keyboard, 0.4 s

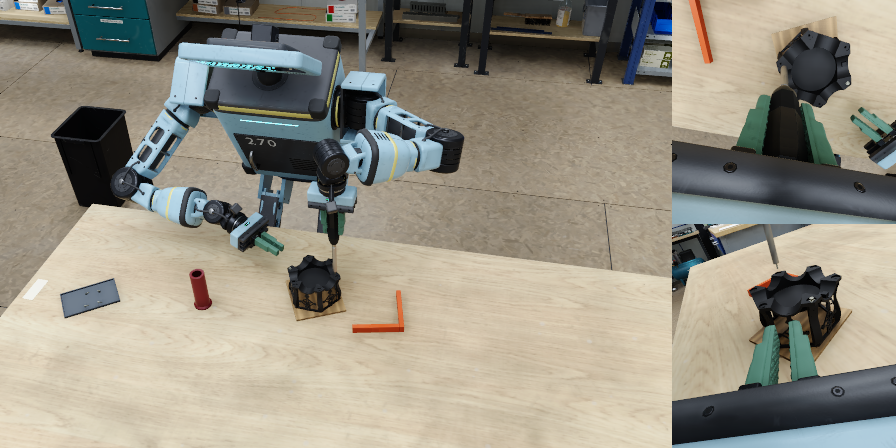R -195 1242 1409, 81 18 -56, -57 0 -82, 12. L -37 1087 1305, 0 100 1, -97 0 23, 28. Base. Camera 2098, -2 64 77, 100 3 0

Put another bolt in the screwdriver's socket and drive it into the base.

L> d3 f6 s4 x28
